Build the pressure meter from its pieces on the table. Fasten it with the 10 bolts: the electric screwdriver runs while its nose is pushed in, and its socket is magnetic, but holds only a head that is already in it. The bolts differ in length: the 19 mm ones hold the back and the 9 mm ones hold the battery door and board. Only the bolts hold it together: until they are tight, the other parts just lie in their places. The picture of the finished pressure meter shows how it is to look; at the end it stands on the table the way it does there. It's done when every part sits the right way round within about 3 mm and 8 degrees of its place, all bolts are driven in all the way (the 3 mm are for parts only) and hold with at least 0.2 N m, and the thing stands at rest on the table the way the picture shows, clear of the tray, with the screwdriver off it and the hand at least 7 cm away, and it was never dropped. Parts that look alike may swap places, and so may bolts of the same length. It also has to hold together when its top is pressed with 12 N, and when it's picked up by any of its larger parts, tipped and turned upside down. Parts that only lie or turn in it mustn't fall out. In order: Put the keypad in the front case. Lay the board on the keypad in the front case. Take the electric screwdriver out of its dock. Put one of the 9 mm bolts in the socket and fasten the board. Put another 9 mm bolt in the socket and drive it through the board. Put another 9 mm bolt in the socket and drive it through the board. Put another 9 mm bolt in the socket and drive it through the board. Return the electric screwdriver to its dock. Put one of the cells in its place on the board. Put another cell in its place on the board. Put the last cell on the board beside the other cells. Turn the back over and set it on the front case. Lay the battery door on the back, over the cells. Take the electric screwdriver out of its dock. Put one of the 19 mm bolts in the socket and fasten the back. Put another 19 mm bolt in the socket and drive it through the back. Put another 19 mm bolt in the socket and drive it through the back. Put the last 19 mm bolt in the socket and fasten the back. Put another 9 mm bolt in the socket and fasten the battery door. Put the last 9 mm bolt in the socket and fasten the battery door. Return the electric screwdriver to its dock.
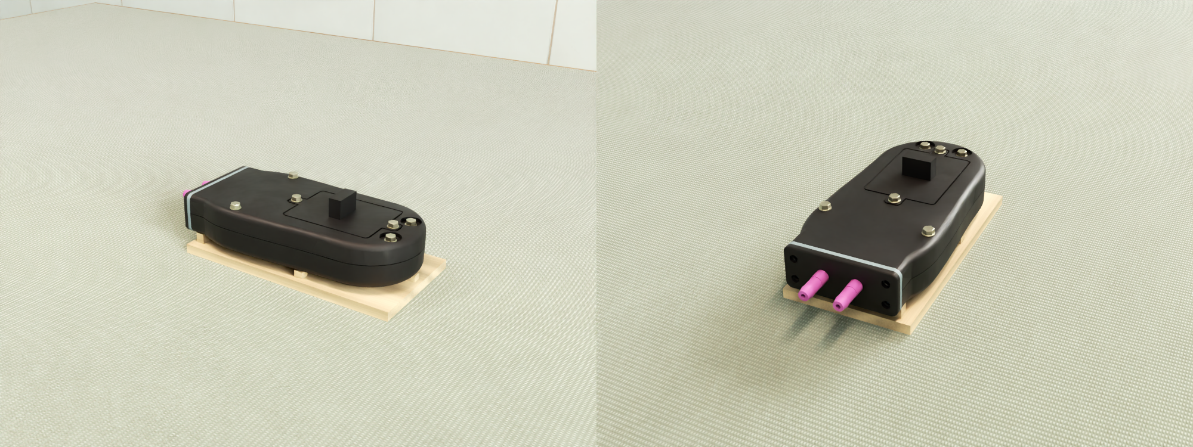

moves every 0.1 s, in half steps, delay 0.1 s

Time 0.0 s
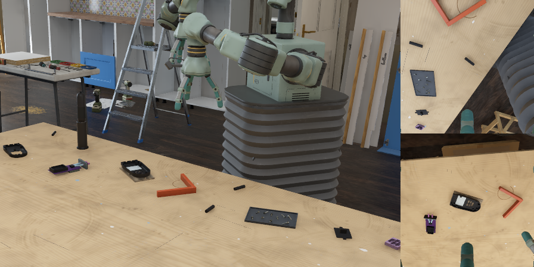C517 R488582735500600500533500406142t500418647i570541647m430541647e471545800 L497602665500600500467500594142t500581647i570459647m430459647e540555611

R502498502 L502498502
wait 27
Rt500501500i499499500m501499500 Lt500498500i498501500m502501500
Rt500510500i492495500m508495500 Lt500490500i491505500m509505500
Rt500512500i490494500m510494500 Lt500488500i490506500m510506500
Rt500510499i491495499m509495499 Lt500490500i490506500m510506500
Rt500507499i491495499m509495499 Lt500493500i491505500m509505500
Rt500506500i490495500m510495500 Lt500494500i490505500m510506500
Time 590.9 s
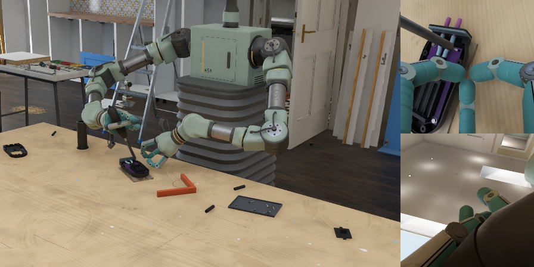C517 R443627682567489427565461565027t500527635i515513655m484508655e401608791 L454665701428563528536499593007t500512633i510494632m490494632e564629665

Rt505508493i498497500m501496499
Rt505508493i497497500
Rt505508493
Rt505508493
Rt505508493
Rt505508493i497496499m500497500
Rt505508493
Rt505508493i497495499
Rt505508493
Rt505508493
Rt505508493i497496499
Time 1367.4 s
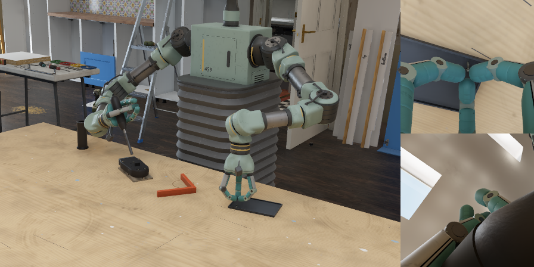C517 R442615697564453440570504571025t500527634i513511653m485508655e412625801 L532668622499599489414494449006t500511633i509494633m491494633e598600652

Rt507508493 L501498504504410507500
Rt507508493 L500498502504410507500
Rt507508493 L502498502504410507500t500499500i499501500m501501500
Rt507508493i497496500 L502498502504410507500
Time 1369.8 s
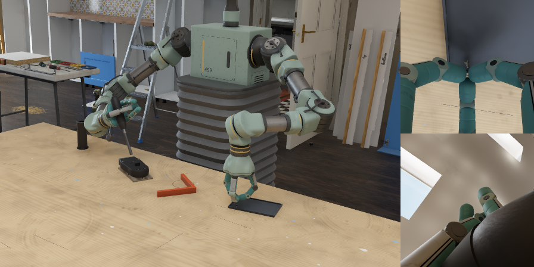C517 R442615697564453440570504571025t500527634i515514656m488506654e412626801 L532668623500600499597500523004t500510633i509495633m491495633e595607654

Rt507508493i492492497m499498500 L501518504500472500500
Rt507508493i499495499 L501514504500486500500
Rt507508493
Rt507508493i502496499m498498501
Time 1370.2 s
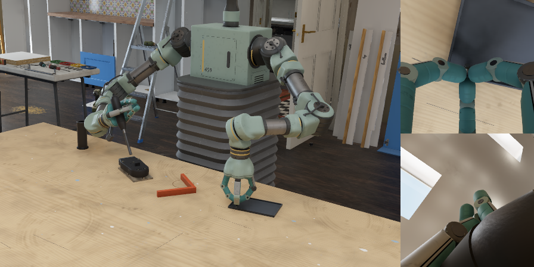C517 R442615697564453440570504571022t500527634i510512655m487507654e412626801 L532671623500600500592500539004t500510633i509495633m491495633e595610655

Rt507508493i502496499
Rt507508493i502496499m497498501
Rt507508493i502496499m497497500
Rt507508493i503496499m497497500
Rt507508493i503496498m499496500 L500498502t500496500i496502500m504502500
Rt507508493m500496500 L500500502t500495500i495503500
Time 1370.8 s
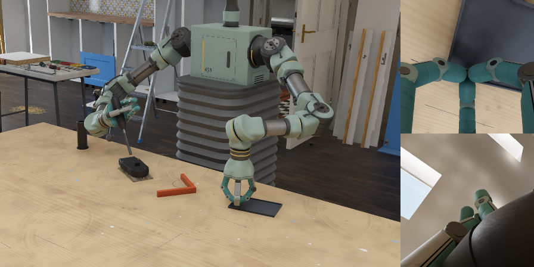C517 R442615697564453440570504571027t500527634i512512656m482510656e412626801 L532671623500600500592500539003t500510633i508495633m492495633e595610655

Rt507508493i502496497m500496500 L500504500t500495500m504503500
Rt507508493i504498499m499496500 L500506500t500497498i496502497m504502497
Rt507508493i507501501m501495499 L502506500t500494496i493504494m507504495
Rt507508493i508502502 L500506502t500493494i490506492m510506492
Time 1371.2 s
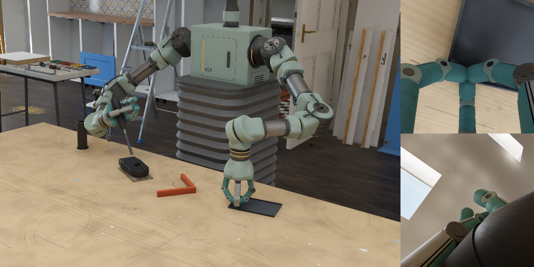C517 R442615697564453440570504571028t500527634i513511653m481510657e412626801 L532672623500600500592500539000t500507634i506496634m493496634e595610655

Rt507508493i501499501 L500506502
Rt507508493m501495499 L500506502
Rt507508493i497497500m502495499 L503506504t500494497i493505495m508504495
Rt507508493i498497500m503495499 L505508505t500495497i494504495m507504495
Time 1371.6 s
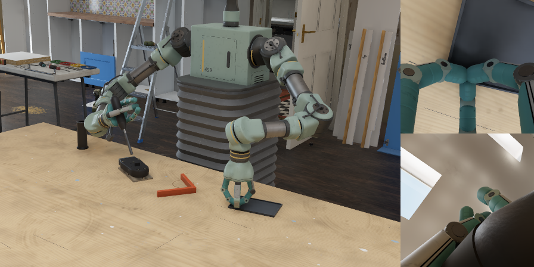C517 R442615697564453440570504571027t500527634i515512654m483508656e412626801 L532673623500600499592501539000t500507633i506496634m493497634e595611656

Rt507508493i498497500 L507510507
Rt507508493 L510510510
Rt507508493i501498500m501496499 L515510513i494504496
Rt507508493i500498500 L518508517m507504496
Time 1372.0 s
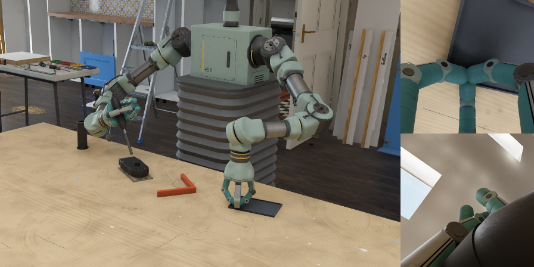C517 R442615697564453440570504571025t500527634i513512655m485508656e412626801 L532673623499600499592501539000t500507633i506496632m493496633e596611656

Rt507508493 L520508519
Rt507508493i500498501 L520508520
Rt507508493 L520508520
Rt507508493i497496500 L520508520
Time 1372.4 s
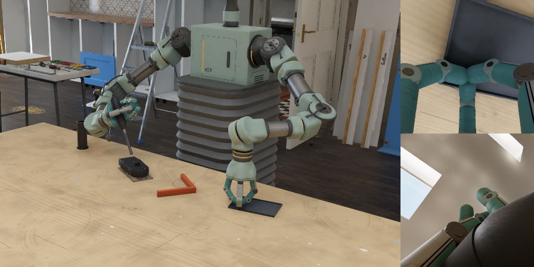C517 R442615697564453440570504571026t500527634i515514656m486507655e412626801 L534673625499600499592501539000t500507633i506496632m493496633e599611657

Rt507508493m499497499 L520506520t500496498i495503498m505503497
Rt507508493i495494498 L518500517t500499499i498501499m502501499
Rt507508493i494494498m499498500 L513492514t500501500i501500500m499500500
Rt507508493m501497499 L508482511t500505500i504498500m496498500
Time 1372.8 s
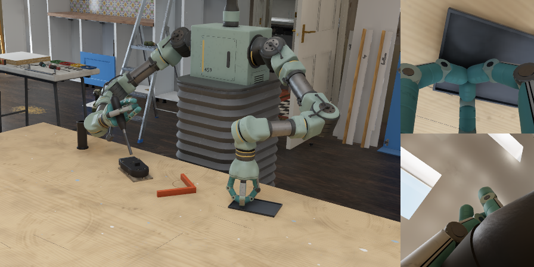C517 R442615697564453440570504571025t500527634i513513656m486507654e412626801 L537673628500600499592501539000t500508633i506496633m493496633e601610658

Rt507508493 L505474507i504498500
Rt507508493m501497500 L503474504t500503499
Rt507508493i499496499m500497500
Rt507508493
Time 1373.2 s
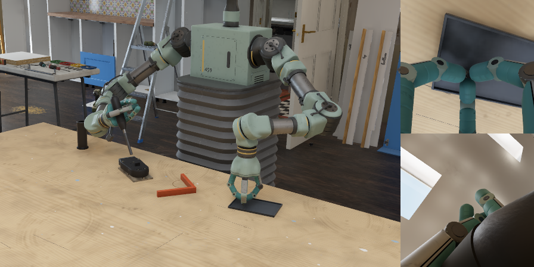C517 R442615697564453440570504571024t500527634i512512655m487507655e412626801 L538670629500600500592500539007t500512633i510494633m490494633e602609657

Rt507508493m498498500 Lm500500499
Rt507508493
Rt507508493i499496499
Rt507508493
Rt507508493i499495499
Rt507508493i498495499m500497500
Rt507508493
Rt507508493m500497500
Rt507508493i499497500m499497500
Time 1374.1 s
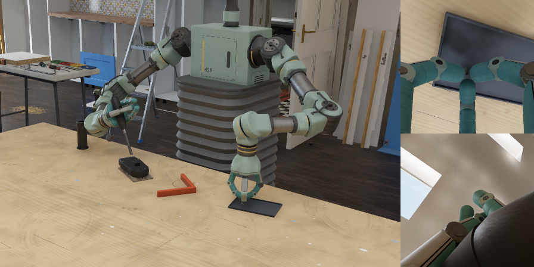C517 R442615697564453440570504571024t500527634i510511654m484508656e412626801 L538670629500600500592500539007t500512632i510494633m490494632e602609657

Rt507508493i500497500
Rt507508493i500497500 L500492502
Rt507508493i501498501 L500478500500504500500
Rt507508493i502498501 L501466496500508500500
Rt507508493i501498500 L500468488500520500500
Rt507508493i500497500 L498480482500528500500
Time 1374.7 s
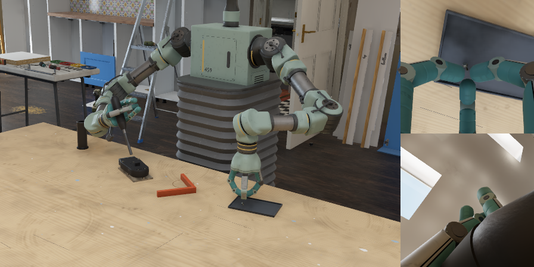C517 R442615697564453440570504571027t500527634i515514656m484508656e412626801 L537666627500600500594500534007t500512632i510494633m490494632e602607656

Rt507508493i498496499m501496500 L499502484500524500500
Rt507508493 L498514492
Rt507508493 L500516498
Rt507508493i500496500
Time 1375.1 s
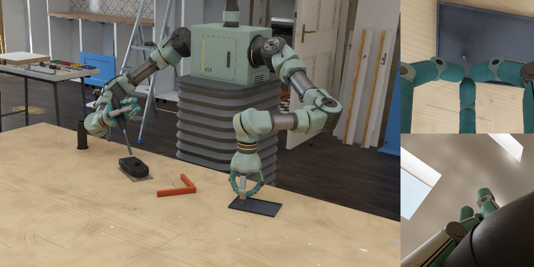C517 R442615697564453440570504571028t500527635i513513656m483509656e412626801 L537668626500600500597500526007t500512632i510494633m490494632e601606656

Rt507508493i499495499m503495498
Rt507508493i501496499m504494498
Rt507508493m501495499
Rt507508493i502496499
Rt507508493i500495499m499497500
Rt507508493i502496499
Rt507508493i501495498
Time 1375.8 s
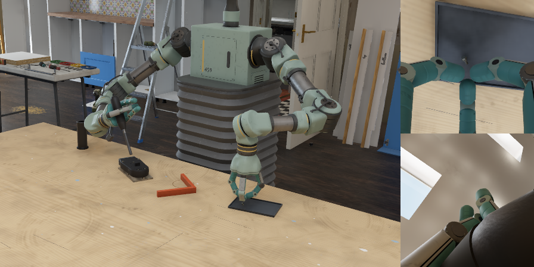C517 R442615697564453440570504571026t500527635i512513656m485508656e412626801 L537668626500600500597500526007t500512632i510494633m490494632e601607656

Rt507508493i503496499
Rt507508493i503496498
Rt507508493i502497498
Rt507508493
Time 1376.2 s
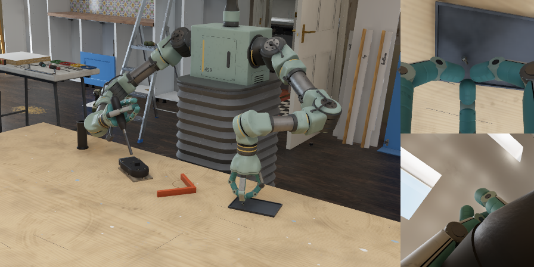C517 R442615697564453440570504571025t500527634i512511653m485508656e412626801 L537668626500600500597500526007t500512632i510494633m490494632e601607656

Rt507508493i502498499
Rt507508493i502498500m501496499
Rt507508493i501498500
Rt507508493i501499501m500496499 L500500502500498500500
Rt507508493 L500502500500494500500
Rt507508493i500499501 L500506500500490500500
Rt507508493 L500508500500486500500
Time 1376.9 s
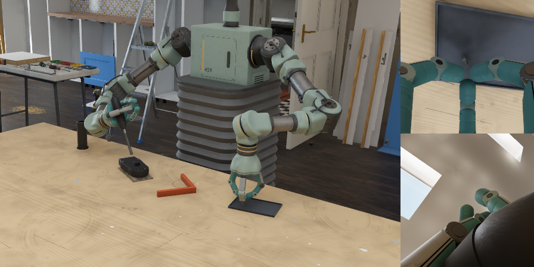C517 R442615697564453440570504571024t500527634i513511654m486507655e412626801 L537669626500600500596500528007t500512632i510494633m490494632e601607656

Rt507508493m500496499 L500510500500484500500
Rt507508493i499498500 L500510502500484500500
Rt507508493i498497500m498497500 L500510500498484500500
Rt507508493 L500510500498484500500
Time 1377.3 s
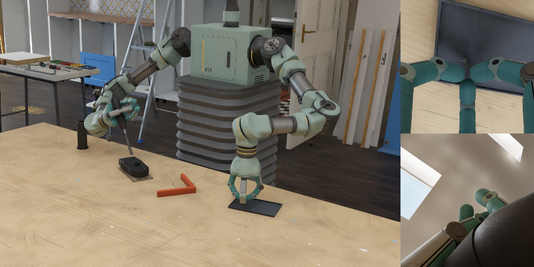C517 R442615697564453440570504571023t500527634i512512654m487506654e412626801 L537671625500600500594500535007t500512632i510494633m490494632e600609656

Rt507508493i499497500 L500510498498484500500
Rt507508493i499497500 L500510500500484500500
Rt507508493 L500510500500486500500
Rt507508493i499497500 L500510500500488500500
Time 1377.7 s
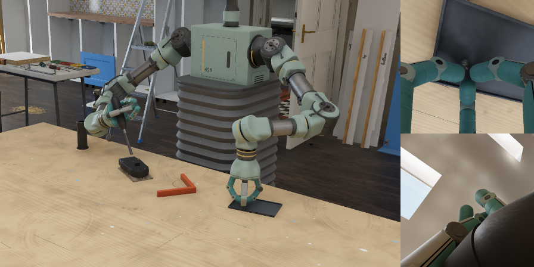C517 R442615697564453440570504571024t500527634i512512655m485507655e412626801 L537673625500600500590500543007t500512632i510494633m490494632e600610657

Rt507508493i500497500m499498501 L500512500500490500500
Rt507508493i501497501 L500512500
Rt507508493 L500510500
Rt507508493m503495499
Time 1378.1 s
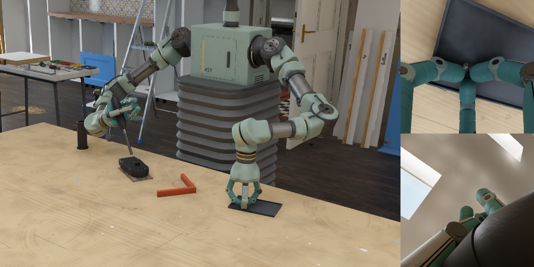C517 R442615697564453440570504571029t500527634i515514656m482510656e412626801 L537675625500600500588500547007t500512632i510494632m490494632e599611657

Rt507508493i500497500m505494498
Rt507508493 Lm500499501
Rt507508493
Rt507508493m499497499 Lt500498499i497502498m503501498
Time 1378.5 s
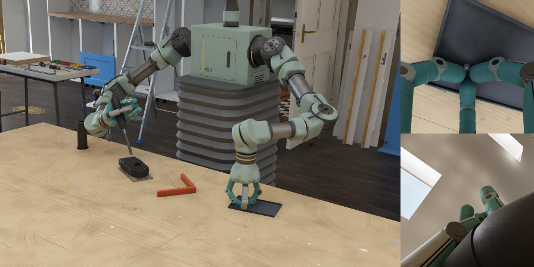C517 R442615697564453440570504571028t500527634i518516657m486507655e412626801 L537675624500600500588500548007t500512632i510494632m490495632e599612658

Rt507508493i497495499m499497500 Lt500496497i494503496m506503496
Rt507508493i496494499 L502502502t500495497i493504495m507504495
Rt507508493m499497500 Lt500496498
Rt507508493i497495499 Lt500499500i498501499m502501500
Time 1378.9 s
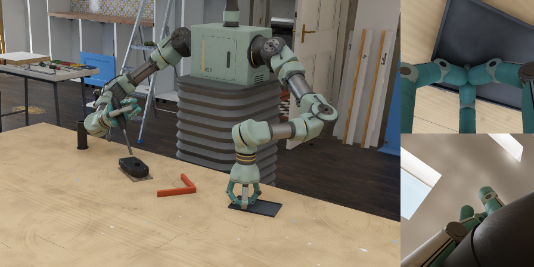C517 R442615697564453440570504571029t500527634i517515657m485508656e412626801 L537675624500600499588500548000t500509630i507496630m494497629e599612658

Rt507508493 Lt500500501m501500501
Rt507508493i497494499
Rt507508493i497495499 Lt500499500m502501500
Rt507508493i497494498
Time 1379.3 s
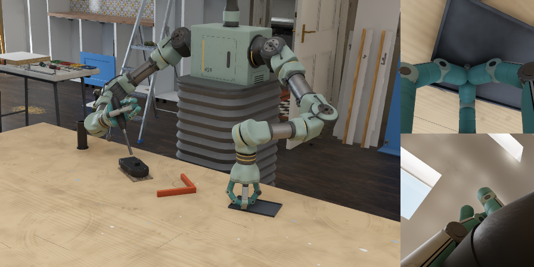C517 R442615697564453440570504571027t500527634i515514656m485508656e412626801 L537675624500600499588501548000t500509631i507496631m493496630e599612658

Rt507508493m500496499 Lm502501499
Rt507508493i496494498 Li497502499
Rt507508493i497495498
Rt507508493i498496499
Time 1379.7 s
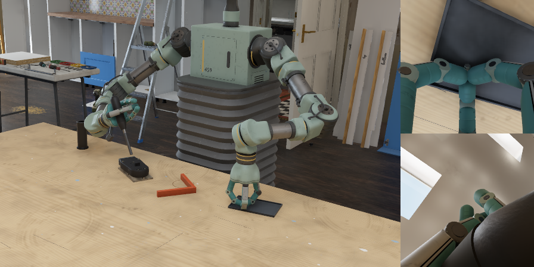C517 R442615697564453440570504571023t500527634i510511654m486507655e412626801 L537675624500600499588501548000t500509631i507496631m493496630e599612658

Rt507508493m500496500 Lt500498500
Rt507508493
Rt507508493i500497500m499496500
Rt507508493m499497500 Li497502498
Rt507508493i500497500 Lm503502498
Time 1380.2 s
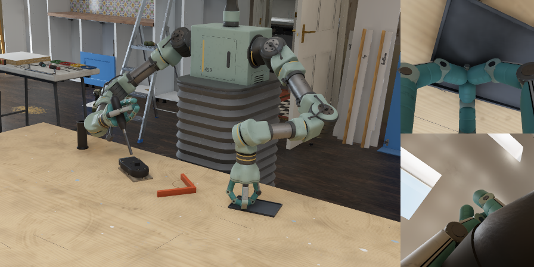C517 R442615697564453440570504571026t500527634i512512655m484508656e412626801 L537675624500600500588500548000t500508631i507496631m493496631e599612658

Rt507508493i500497500
Rt507508493
Rt507508493
Rt507508493
Rt507508493i499497500
Rt507508493
Rt507508493i500497500
Rt507508493m501496499 L501498504
Rt507508493 L503484504
Rt507508493 L501466504500502500500
Rt507508493m500496499 L499450504500508502500t500498499m503501499
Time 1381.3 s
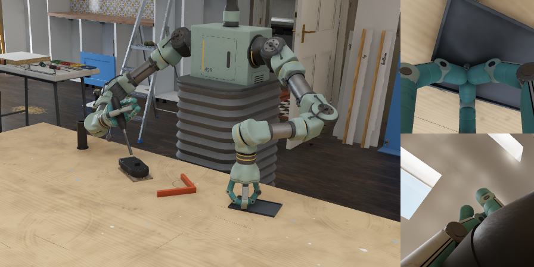C517 R442615697564453440570504571025t500527634i513513656m485508655e412626801 L537674624500600500588500548000t500508631i507496631m493496631e599611657

Rt507508493 L495444505501518504500
Rt507508493 L490454510501536506500
Rt507508493m500496499 L484468511504556507500
Rt507508493m501496499 L478480514504574511500m503502498
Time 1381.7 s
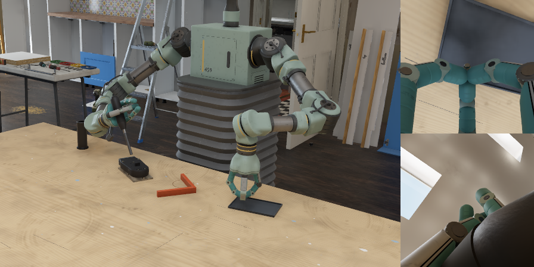C517 R442615697564453440570504571024t500527634i513513656m486507654e412626801 L535667625497600500594502534000t500508631i507496632m494496631e601607656

Rt507508493i498496499 L474488515507584513500
Rt507508493 L472490516505590515500
Rt507508493 L473490518505592515500
Rt507508493 L471488518503594516500
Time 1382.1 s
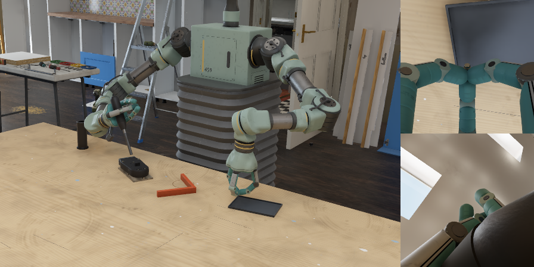C517 R442615697564453440570504571023t500527634i512512655m487506654e412626801 L531665628491599507598510484000t500508631i507496632m494496631e600605655

Rt507508493m500497500 L471488518502594518500
Rt507508493i500497500 L469488518500594520500
Rt507508493m499497500 L471488518498592523500
Rt507508493m498498501 L471490520496592523500
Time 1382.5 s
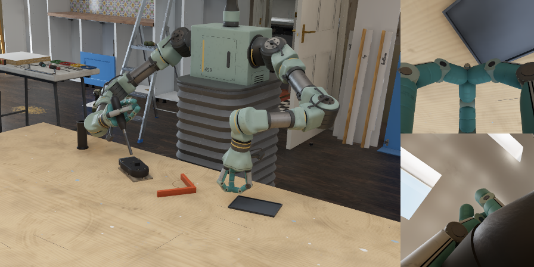C517 R442615697564453440570504571024t500527634i513513656m487506655e412626801 L526664630487598512581518444000t500508631i507496632m494496631e598603653

Rt507508493 L471490520497592525500
Rt507508493m497499501 L471490520497592525500
Rt507508493 L471490520495592525500
Rt507508493m501496499 L469488518493590528500
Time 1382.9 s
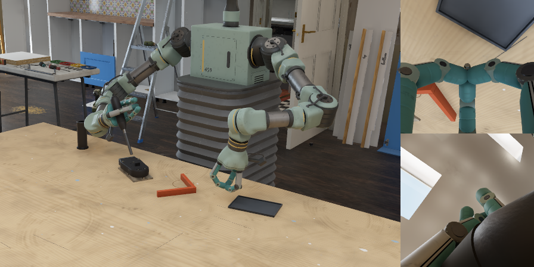C517 R442615697564453440570504571029t500527634i513513656m481510657e412626801 L522663633481597518543524413000t500508631i507496632m494496631e597602652

Rt507508493m503495499 L471488520491590528500
Rt507508493m502495499 L471488520490590531500
Rt507508493 L471488520486590533500
Rt507508493i498495499 L471490520487588535500
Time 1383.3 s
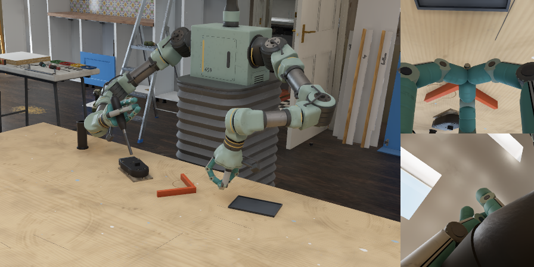C517 R442615697564453440570504571027t500527634i513513656m484509656e412626801 L516661636476594523488521403000t500508631i507496632m494496631e595601651

Rt507508493 L471490518487588535500
Rt507508493m500496499 L473488518487588535500
Rt507508493i499496499 L473488518485588536500
Rt507508493 L473488518483586538500
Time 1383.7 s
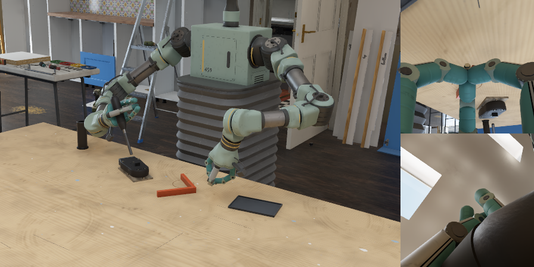C517 R442615697564453440570504571025t500527634i512512655m484508656e412626801 L512660638471591529448510415000t500508631i507496632m494496631e593601651

Rt507508493 L473488518481584540500
Rt507508493 L473488518480582543500
Rt507508493i499496499 L471488518478582543500
Rt507508493 L471490518478582543500
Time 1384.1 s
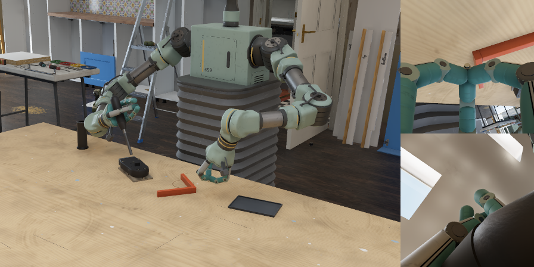C517 R442615697564453440570504571024t500527634i511511654m485508655e412626801 L508659641466588533417488446000t500508631i507496632m494496631e592601651

R504496501t507508493i501497500m500496500 L469490518478582543500
R517490493502498502500t507508493 L469490518476582545500
R531482482503496506500t507508493 L469488518476580545500
R547474468504492507500t507508493m500496499 L471488520473578548500
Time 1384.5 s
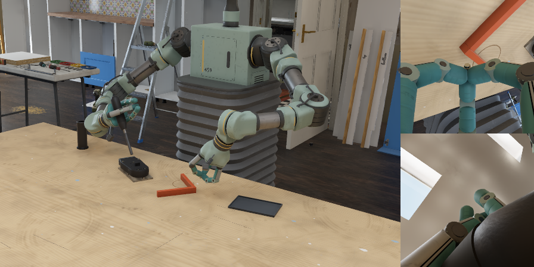C517 R444614695565454440569504572025t500527634i512512655m484509656e412626800 L502657644461583539408461493000t500508631i507496632m494496631e589601650

R557468460504490511500t507508493i500497500m499496499 L473490520471576550500
R564466455507488513500t507508493m500496499e491480445 L473490518470576553500
R568464454507488513500t507508493i499497500 L473490520472576552500
R568462454507488513500t507508493i499497500m500496499 L471488518470574553500
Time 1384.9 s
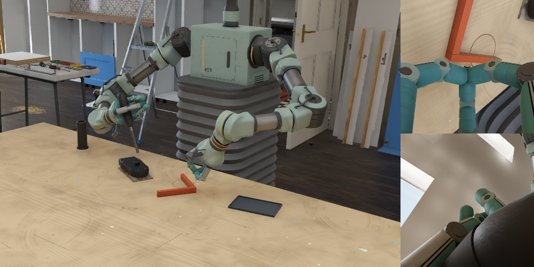C517 R452610689571458443565506576025t500527634i513512655m485508655e411624793 L498656646457579543424442530000t500508631i507496632m494496631e588602650

R569462456507488513500t507508493i500497500m501496499 L471488520470574553500
R568462454507488513500t507508493m501496499 L469488520468572553500
R568464454507488513500t507508493m501496499e494468430 L471488520466570556500
R568462454507488513500t507508493 L471490518464568556500
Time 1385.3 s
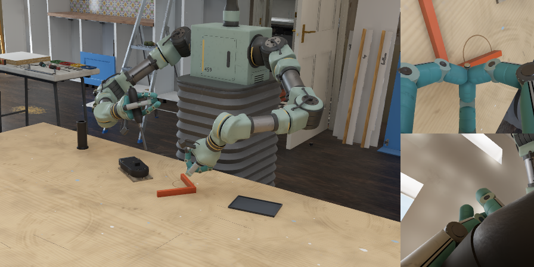C517 R464605681577465447559507581024t500527634i513513656m487506654e410621784 L493654649452573548465434566000t500508631i507496632m494496631e585604650

R568462454507488513500t507508493m501496500 L473490518464566558500
R568462454507488513500t507508493 L471490518463566558500
R566462452507488513500t507508493i499496499m500497500 L469490520463566560500
R566462452505488513500t507508493m497498501 L464488525464564558500
